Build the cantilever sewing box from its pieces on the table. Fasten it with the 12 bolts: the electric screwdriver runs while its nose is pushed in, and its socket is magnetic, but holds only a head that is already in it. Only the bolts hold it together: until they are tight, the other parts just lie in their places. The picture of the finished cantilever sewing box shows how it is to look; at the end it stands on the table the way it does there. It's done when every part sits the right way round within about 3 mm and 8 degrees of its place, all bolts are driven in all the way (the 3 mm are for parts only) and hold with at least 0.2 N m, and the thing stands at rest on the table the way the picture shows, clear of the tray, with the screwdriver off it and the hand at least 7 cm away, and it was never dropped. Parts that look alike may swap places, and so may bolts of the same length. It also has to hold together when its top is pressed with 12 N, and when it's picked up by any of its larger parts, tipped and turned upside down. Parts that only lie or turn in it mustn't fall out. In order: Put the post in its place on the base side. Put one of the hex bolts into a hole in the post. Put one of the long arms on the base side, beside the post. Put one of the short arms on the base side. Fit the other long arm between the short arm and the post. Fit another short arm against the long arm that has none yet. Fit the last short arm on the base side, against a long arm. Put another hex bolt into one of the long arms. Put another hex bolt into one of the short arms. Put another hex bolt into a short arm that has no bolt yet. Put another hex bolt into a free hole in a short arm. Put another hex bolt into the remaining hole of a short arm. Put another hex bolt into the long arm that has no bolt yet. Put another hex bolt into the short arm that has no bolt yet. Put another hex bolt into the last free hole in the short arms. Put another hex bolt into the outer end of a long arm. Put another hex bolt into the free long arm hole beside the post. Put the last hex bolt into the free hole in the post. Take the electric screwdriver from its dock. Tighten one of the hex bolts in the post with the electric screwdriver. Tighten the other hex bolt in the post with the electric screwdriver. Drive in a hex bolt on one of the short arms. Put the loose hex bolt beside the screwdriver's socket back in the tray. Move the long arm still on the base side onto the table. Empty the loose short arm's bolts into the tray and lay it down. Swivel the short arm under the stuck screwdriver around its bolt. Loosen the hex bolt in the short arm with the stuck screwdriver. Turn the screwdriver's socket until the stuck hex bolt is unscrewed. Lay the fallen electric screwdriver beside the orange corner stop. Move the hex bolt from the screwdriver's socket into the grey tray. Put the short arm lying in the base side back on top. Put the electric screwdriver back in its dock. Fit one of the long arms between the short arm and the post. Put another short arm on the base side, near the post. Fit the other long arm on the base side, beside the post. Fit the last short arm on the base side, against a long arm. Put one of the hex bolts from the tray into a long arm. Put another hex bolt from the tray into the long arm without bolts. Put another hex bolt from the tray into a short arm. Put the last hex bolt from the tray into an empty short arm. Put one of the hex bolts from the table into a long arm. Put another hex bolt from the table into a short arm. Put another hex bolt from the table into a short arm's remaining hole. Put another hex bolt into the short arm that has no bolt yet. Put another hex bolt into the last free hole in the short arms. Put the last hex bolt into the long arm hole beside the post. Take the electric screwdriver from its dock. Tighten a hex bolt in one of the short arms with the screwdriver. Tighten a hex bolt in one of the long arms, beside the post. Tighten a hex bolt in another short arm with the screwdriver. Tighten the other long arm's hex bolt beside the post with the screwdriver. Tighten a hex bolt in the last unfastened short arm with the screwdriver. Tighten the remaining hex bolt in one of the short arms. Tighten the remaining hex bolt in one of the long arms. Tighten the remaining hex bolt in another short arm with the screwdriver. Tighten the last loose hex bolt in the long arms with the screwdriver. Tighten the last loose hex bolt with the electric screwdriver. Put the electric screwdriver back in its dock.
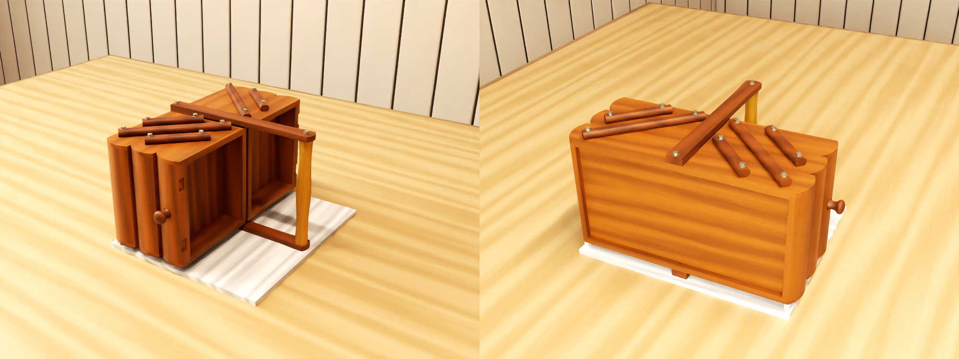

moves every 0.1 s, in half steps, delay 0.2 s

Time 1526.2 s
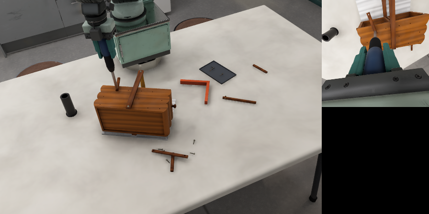C544 R441654475505600496598494483034e450547543

hold
hold
hold
hold
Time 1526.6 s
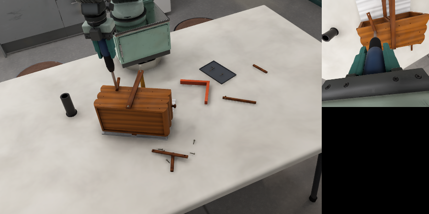C544 R441654475506600496598494483034e450547542

hold
hold
hold
hold
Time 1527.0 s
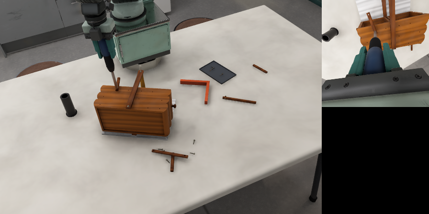C544 R441654475506600496598494483034e450547542

hold
hold
hold
hold
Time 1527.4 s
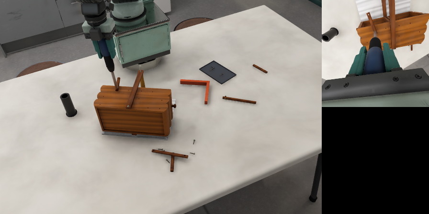C544 R441654475506600496598494483034e450547542

hold
R501518501509500492500
hold
R501518504
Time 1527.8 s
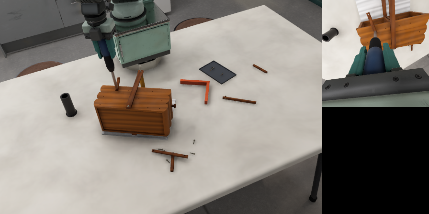C544 R441654475506600496598494483034e450547542

hold
hold
hold
hold
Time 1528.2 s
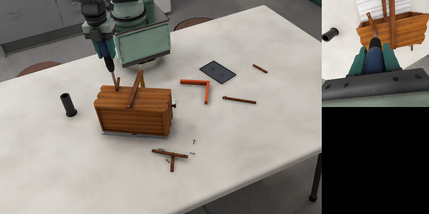C544 R441654475506600496598494483034e450547542

hold
hold
hold
hold
